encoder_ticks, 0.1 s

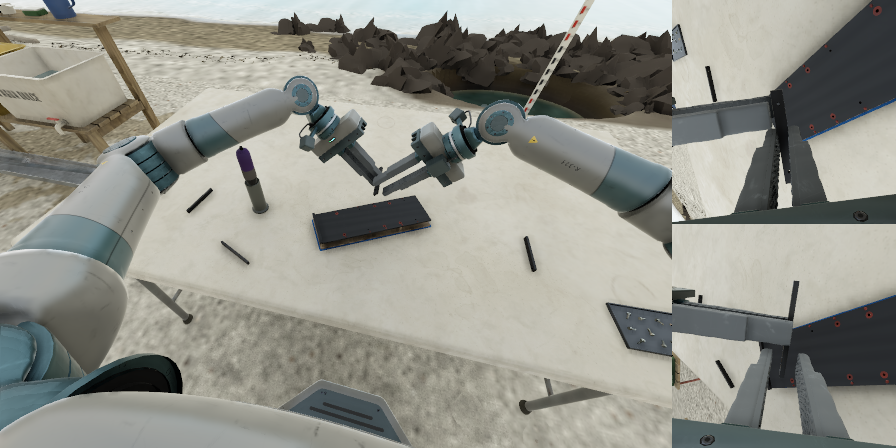R joints 78 33 -76 100 -78 59 59, 614 23 899, -1 70 -71, 1 -71 -70, 26. L joints 72 37 -67 95 103 -66 51, 645 44 891, 0 -71 -71, -1 71 -71, 11. Torso joints 597. Base. Head 14 50. Camera 131 19 1317, 62 16 -77, 24 -97 0
2933,2424,1181,3181,1164,2714,2721,26,2867,2468,1283,3126,3222,1298,2632,11,597,0,0,2048,2208,2617

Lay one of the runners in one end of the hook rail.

2955,2467,1200,3191,1204,2757,2704,26,2867,2468,1283,3126,3222,1298,2632,0,597,0,0,2048,2206,2618
